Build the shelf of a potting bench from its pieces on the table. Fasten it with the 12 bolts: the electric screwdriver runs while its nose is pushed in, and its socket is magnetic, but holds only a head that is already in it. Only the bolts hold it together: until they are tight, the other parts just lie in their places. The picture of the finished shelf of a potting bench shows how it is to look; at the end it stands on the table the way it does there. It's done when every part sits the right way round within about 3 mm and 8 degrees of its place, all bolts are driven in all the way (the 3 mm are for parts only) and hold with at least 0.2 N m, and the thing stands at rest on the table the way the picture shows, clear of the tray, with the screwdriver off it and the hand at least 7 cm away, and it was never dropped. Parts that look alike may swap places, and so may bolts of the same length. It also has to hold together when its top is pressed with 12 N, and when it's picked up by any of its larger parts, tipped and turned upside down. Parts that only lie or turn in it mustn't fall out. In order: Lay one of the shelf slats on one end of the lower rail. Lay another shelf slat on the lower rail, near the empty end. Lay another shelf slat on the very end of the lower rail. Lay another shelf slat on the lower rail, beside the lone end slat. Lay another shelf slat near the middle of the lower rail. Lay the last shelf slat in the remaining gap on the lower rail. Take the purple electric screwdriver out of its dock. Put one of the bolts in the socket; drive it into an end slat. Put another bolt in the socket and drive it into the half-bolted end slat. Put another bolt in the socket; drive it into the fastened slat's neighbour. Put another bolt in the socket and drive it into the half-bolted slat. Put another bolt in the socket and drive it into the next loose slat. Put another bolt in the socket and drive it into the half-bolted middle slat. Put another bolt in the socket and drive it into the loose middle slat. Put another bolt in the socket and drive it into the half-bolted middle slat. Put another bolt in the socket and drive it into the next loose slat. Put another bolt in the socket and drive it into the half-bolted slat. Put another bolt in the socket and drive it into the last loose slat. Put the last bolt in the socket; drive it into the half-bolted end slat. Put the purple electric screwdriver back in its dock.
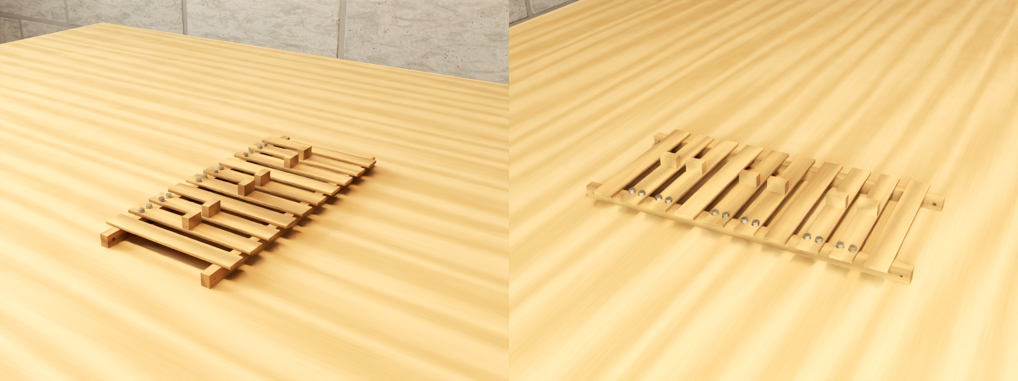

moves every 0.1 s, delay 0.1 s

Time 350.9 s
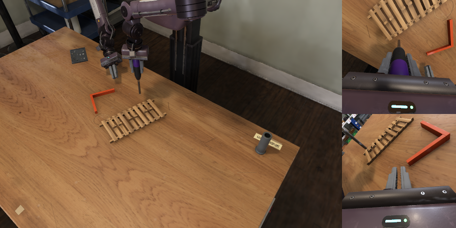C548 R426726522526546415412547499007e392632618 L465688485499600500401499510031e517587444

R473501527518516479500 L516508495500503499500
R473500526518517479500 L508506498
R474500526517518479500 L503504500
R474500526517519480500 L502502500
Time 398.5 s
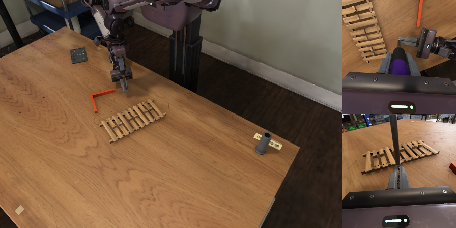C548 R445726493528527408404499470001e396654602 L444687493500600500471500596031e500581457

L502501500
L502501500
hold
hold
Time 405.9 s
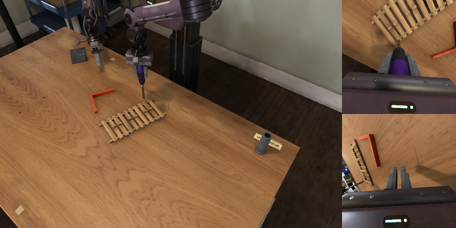C548 R399727547518574435480567571007e395608628 L468692481500600500401500514031e521588443

R474500527516524486500e506492506
R473500527516525487500
R473500527515526488500
R474499527514527489500
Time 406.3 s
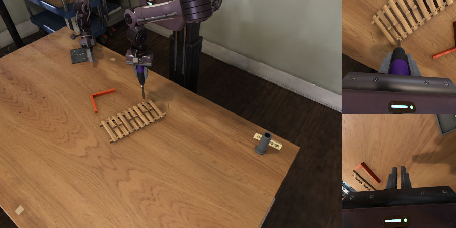C548 R387727559514584448523548585007e398603630 L468692481500600500401500514031e521588443

R474499527514528490500
R473499526514528491500
R473500526514529492500
R474500527513529493500
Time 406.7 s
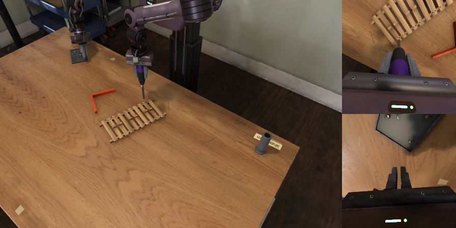C548 R375727571509592462563524574007e399601631 L468692481500600500401500514031e522588443

R474499526512529494500
R473499526512530495500
R473500526512530497500
R475501525511528498500
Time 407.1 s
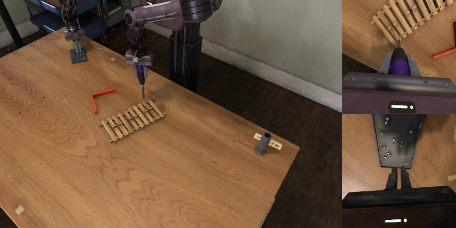C548 R362727583505597477591505540007e398602631 L468692481500600500401500514031e522588443

R478501522509525499500
R483502518507521500500
R487503515506516501500
R491504510504510500500
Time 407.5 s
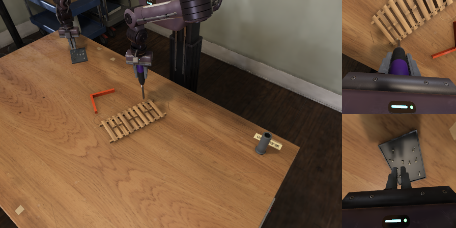C548 R352728593501599489600500503007e397605629 L468692481500600500401500514031e522588443

R496505505502505500500
R500504502
R502502500
hold
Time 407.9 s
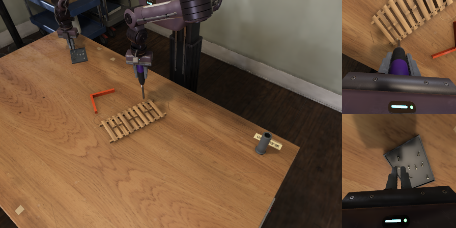C548 R349731596500600493600500493007e396607628 L468692481500600500401500514031e522588443

hold
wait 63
R501499500500501500500
R501498499500504500500 L501502500
R500497497500507500500 L501505499e495501500
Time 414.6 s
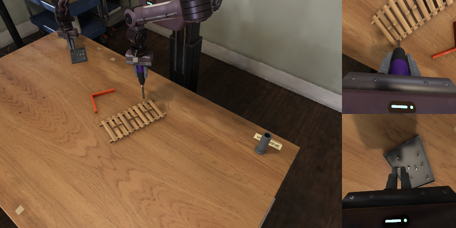C548 R350731596500600493600500492007e396608628 L468692481500600500401500514031e522588443

R500495494501514500500 L501507499
R499495490501522500500 L501508499
R499494486500531500500 L502508499
R499492484500537501500 L502506500
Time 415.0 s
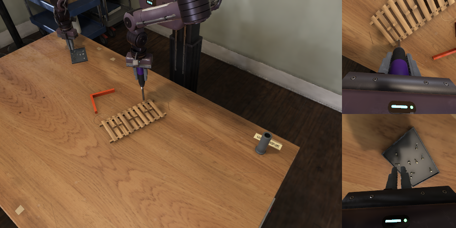C548 R349729593499600494596500471007e395608628 L468695481500600500401500514031e520589442

R499493484500536501500 L502504501
R499495485500532500500 L501503501
R500500489500525500500 L501502500
R499504493500518501500
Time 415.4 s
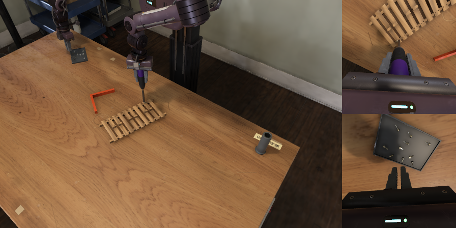C548 R348727586495600496568500427007e394609627 L468698481500600500401500514031e519591442

R500506496499510500500 L501500500
R501506499
L502500501
hold
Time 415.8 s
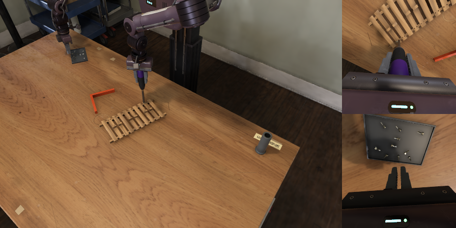C548 R347730584494600496554500416007e393611625 L468699481500600500401500514031e519592442

hold
hold
hold
hold
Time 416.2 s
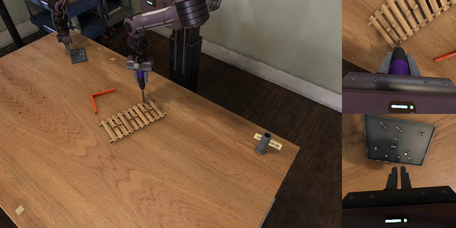C548 R347730584494600496554500416007e393612625 L468699481500600500401500514031e519592442

hold
hold
hold
hold
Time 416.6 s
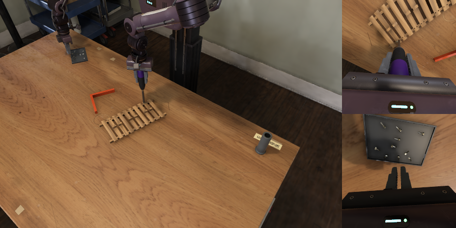C548 R347730584495600496554500416007e393612625 L468699481500600500401500514031e519592442

hold
hold
hold
hold
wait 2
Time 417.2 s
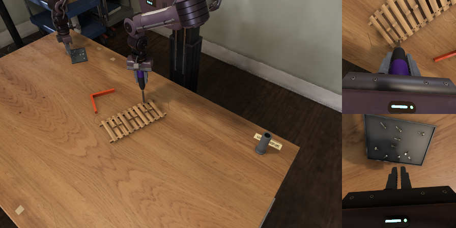C548 R347730584494600496554500416007e393612625 L468699481500600500401500514031e519592442

hold
hold
hold
hold
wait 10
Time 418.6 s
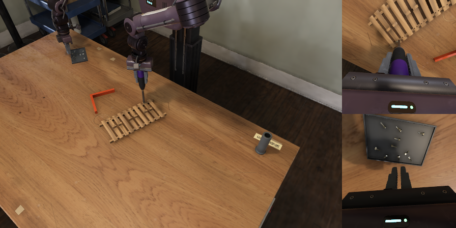C548 R347730584494600496554500416007e393612625 L468699481500600500401500514031e519592442

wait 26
R502500501499502503500 L501499500
R502501501498504507500 L501500500
R502503502495506512500
R502504501492509517500 L502501501
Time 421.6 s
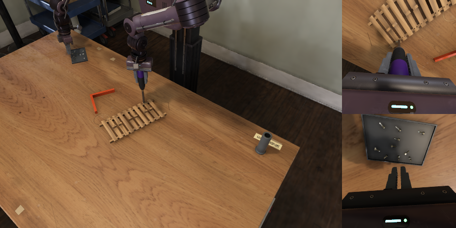C548 R347731584490599495552501414007e394610626 L468699481500600500401500514031e519592442

R504505502490510519500e508492509
R504506502490509518500 L501500500e498500501
R503506501492507513500 L501499500
R502507501495504507500 L501500500
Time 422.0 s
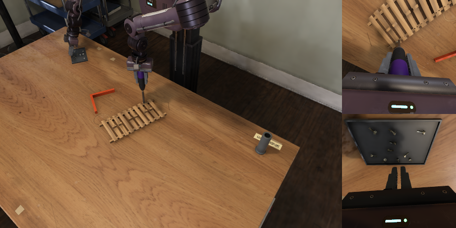C548 R348733585463592486539502408007e397606630 L468700481500600500401500514031e519593442

R502508501498502504500 L501501500
R501505501
R501503500
R501501500500500500503
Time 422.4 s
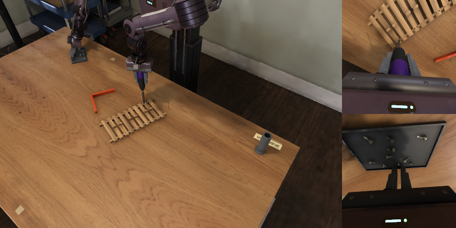C548 R348737585456588484535500406007e396608629 L468700481500600500401500514031e518592442

R502500501500500500503
R501499500500500500503
R501499500500500500503
R501499500500500500497
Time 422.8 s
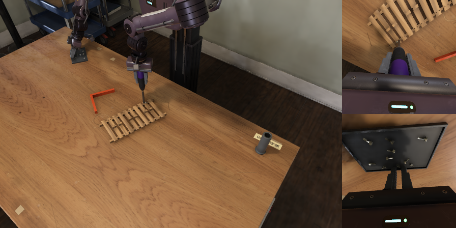C548 R348737585456588484535500406010e396608628 L468700481500600500401500514031e518592442

hold
hold
hold
hold
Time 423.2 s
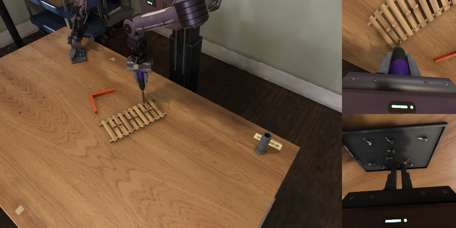C548 R348737585456588484535500406004e396608628 L468700481500600500401500514031e518592442

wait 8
R502499501
R503499502 L502502500
R504499503501500497500 L502503500
R505500503503500491500 L502504500
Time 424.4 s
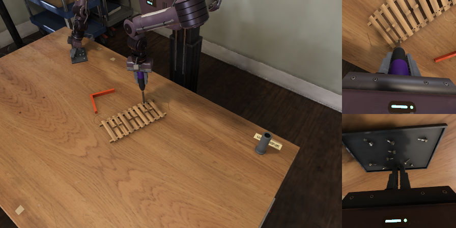C548 R349737586457589484535500406004e396608629 L468700481500600500401500514031e518592442

R504501503506500484500
R505502504509500478500 L501503500
R505501504509500479500
R504500502506500484500
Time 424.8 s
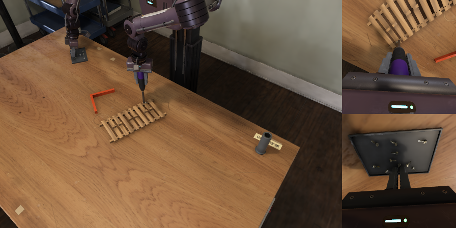C548 R351738587481598493535500406004e395610627 L468701481500600500401500514031e518593442

R502500501504500490500
R502501501 L502503501
R501501500500500499495
R501500500500500500500
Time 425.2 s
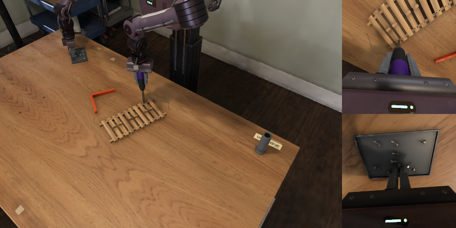C548 R351739588493600497535500406004e393614625 L468701481500600500401500514031e518593442

hold
hold
hold
hold
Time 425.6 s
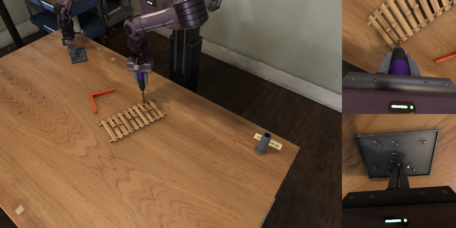C548 R351739588494600498535500406002e393614624 L468701481500600500401500514031e518593442

hold
L502503500
hold
hold
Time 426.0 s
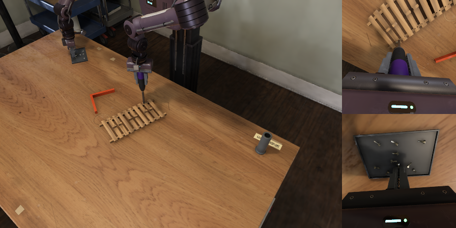C548 R351739588494600498535500406001e393614624 L468701481500600500401500514031e518593442

hold
hold
hold
L502503500
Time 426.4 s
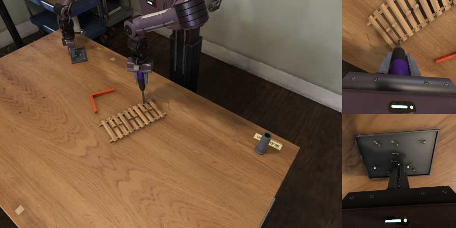C548 R351739588494600498535500406001e393614624 L468701481500600500401500514031e518593442

hold
hold
hold
hold
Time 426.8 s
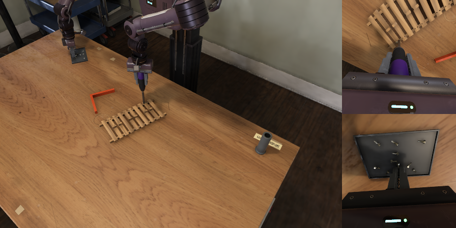C548 R351739588494600498535500406001e393614624 L468701481500600500401500514031e518593442

L502503500
hold
hold
hold
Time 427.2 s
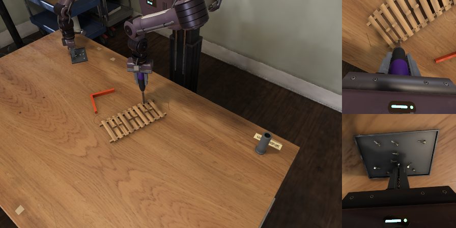C548 R351739588494600498535500406001e393614624 L468701481500600500401500514031e518593442

L501503500
hold
L502503500
hold
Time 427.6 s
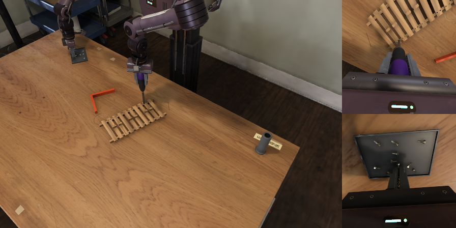C548 R351739588494600498535500406001e393614624 L468702481500600500401500514031e518594442

L502503500
hold
hold
hold
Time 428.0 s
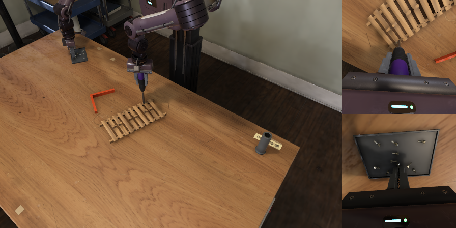C548 R351739588494600498535500406001e393614624 L468702481500600500401500514031e518594442

hold
hold
hold
hold
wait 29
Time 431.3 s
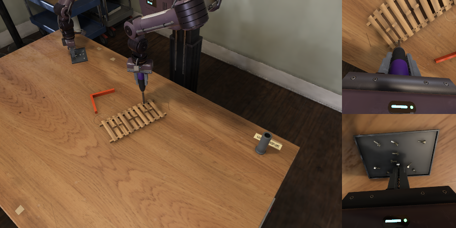C548 R351739588494600498535500406001e393614624 L468702481500600500401500514031e518594442

hold
hold
hold
hold
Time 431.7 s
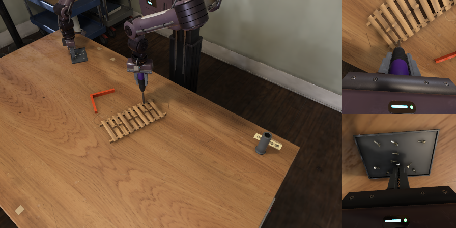C548 R351739588494600498535500406001e393614624 L468702481500600500401500514031e518594442

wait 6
R501499500
R501495499
R500489496500498500500
R499484489500493500500
R501482480499487499500
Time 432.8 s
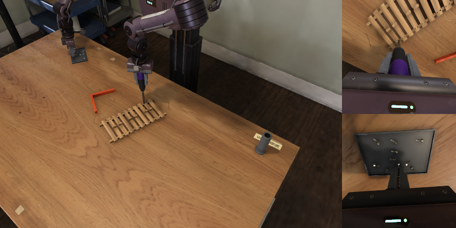C548 R351736586494600497538500407001e393613625 L468702481500600500401500514031e518594442

R506485471498479498500
R510489465497471498500
R514492464496468498500
R516494464495467498500
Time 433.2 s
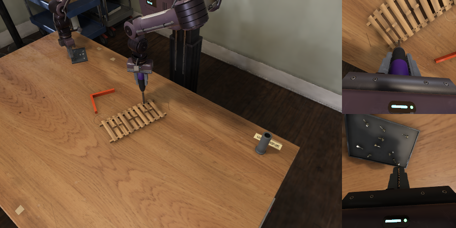C548 R353730573498600492568496427001e392614624 L468702481500600500401500514031e518594442

R519495467494467499500
R520496467494467500500
R521497468493467501500
R521497468493467502500
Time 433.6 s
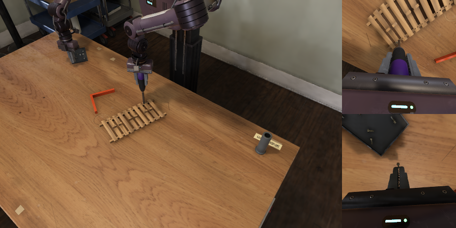C548 R361729558505599485595490470001e391617621 L468702481500600500401500514031e518594442

R522497469492467502500
R523497470492467503500e495505490
R523497470491467503500
R523497470490467504500
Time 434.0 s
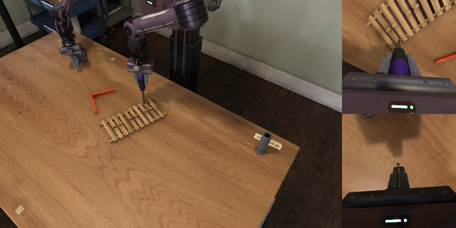C548 R370728544511597477598494521001e389620618 L468702481500600500401500514031e518594442

R524499472490468505500
R525499472490468505500
R526499472489468506500
R526499472488468506500
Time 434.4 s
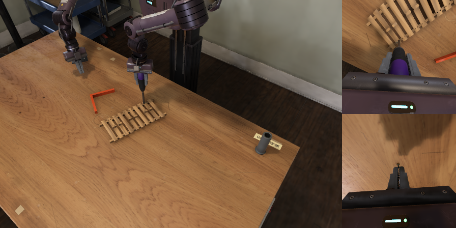C548 R380727531518594470575507565001e387623614 L468702481500600500401500514031e518594442

R526499473488469507500
R526498472487469508500
R526498474486469508500
R526498474486470509500e496506486
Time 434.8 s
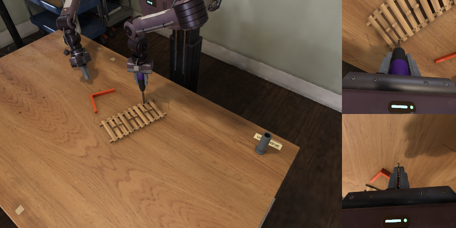C548 R391727519524590462535528589001e386627609 L468702481500600500401500514031e518593442

R527499474486470509500
R527498474485470510500
R528499475485471510500
R529499475484472511500
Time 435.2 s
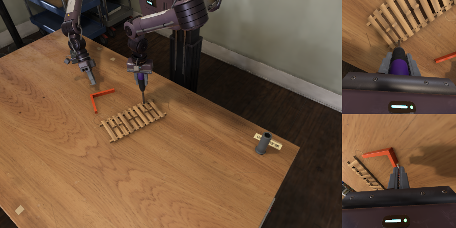C548 R402727507530584456487550586001e385630604 L468702481500600500401500514031e518594442

R528499476483472512500
R528499476483473512500
R529499476483473512500
R530500477482474513500
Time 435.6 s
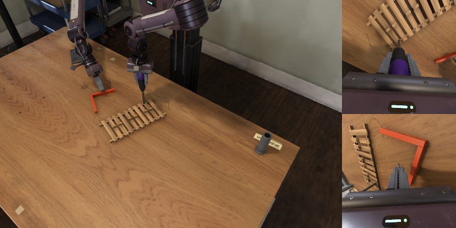C548 R415727496536578449446562557001e384634597 L468702481500600500401500514031e518594442

R530499478481475514500
R531499480481475514500
R531499480481475514500
R531501480481476515500e501508478
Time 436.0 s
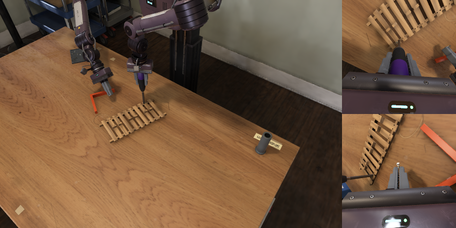C548 R428727486541571443419557513001e385639591 L468702481500600500401500514031e518594442

R532501481480477515500
R532500482480478516500
R534501484480478516500
R534502485480480515500
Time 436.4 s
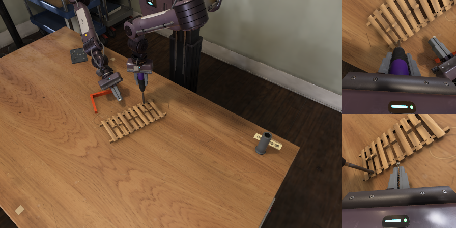C548 R441727478545564438411533469001e386643582 L468702481500600500401500514031e518594442

R532503489483483513500
R528504494486487511500
R522506497490491508500
R517508500493494506500
